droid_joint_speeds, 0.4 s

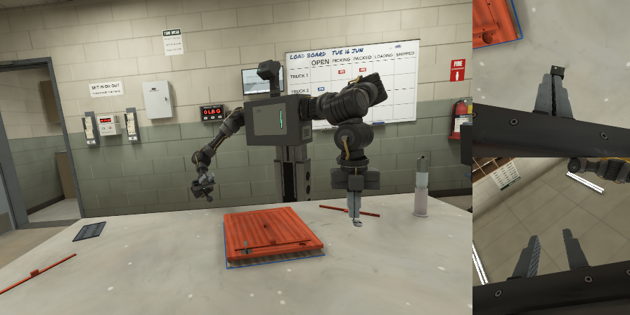R joints 40 34 -92 78 58 47 -103, 524 -114 177, 28 79 54, -94 34 0, 34. L joints 99 47 -117 59 -76 16 124, 582 533 152, 0 0 -100, -37 93 0, 2. Torso joints 725. Base. Camera 1211 677 428, -74 -65 -16, -65 76 -9

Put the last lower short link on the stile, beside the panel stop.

[0.00, 0.00, 0.00, 0.00, 0.00, 0.00, 0.00, 0.69, -0.04, -0.19, -0.04, 0.21, 0.14, -0.03, -0.67, 1.00, 0.000, 0.000, 0.000, 0.000]
